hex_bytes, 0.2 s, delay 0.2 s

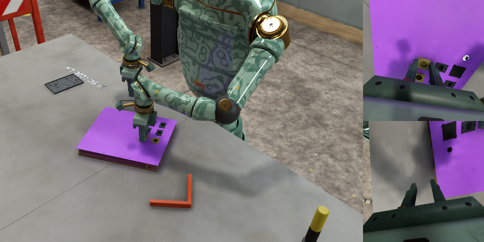R -160 866 1267, 1 100 0, -24 0 -97, 35. L -104 927 1063, -2 100 -1, 21 1 98, 28. Base. Camera 972, 3 63 78, 100 -4 0

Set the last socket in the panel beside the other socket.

800800800800800800ADA8008008077FB7FB8019E8800800800
